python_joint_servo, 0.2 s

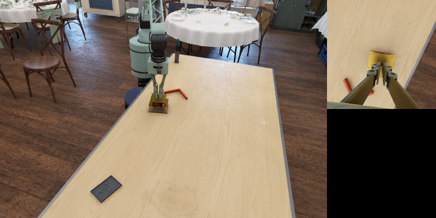R joints 88 50 78 1 52 12, 64 -919 113, 1 1 -100, -98 19 -1, 7. Torso joints 57. Base. Camera -37 -2095 867, 9 80 -59, 99 -10 2
arm.servo_j([1.538, 0.874, 1.365, 0.018, 0.907, 0.214])
arm.gripper.move(0.007)
torso.move(0.057)
base.move(0.000, 0.000, 0.000)

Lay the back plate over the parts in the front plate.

arm.servo_j([1.533, 0.874, 1.368, 0.010, 0.904, 0.224])
arm.gripper.move(0.000)
